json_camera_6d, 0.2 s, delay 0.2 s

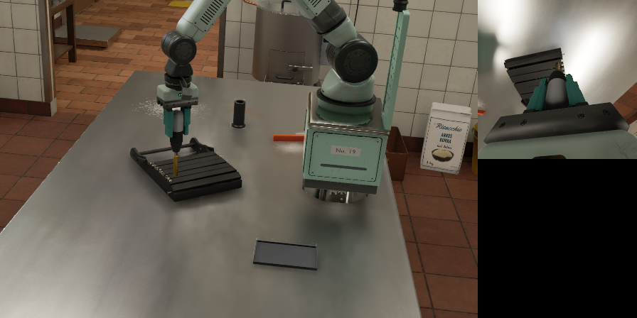R -162 -75 1754, -6 90 42, -87 16 -47, 34. Camera 874, 6 -90 -42
{"arm": {"position": [-0.162, -0.075, 1.754], "rotation": [0.491, 0.397, -0.775, -0.869, 0.160, -0.469], "gripper": 0.034}}

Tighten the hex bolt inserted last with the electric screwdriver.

{"arm": {"position": [-0.163, -0.072, 1.752], "rotation": [0.497, 0.393, -0.773, -0.865, 0.160, -0.475], "gripper": 0.000}}
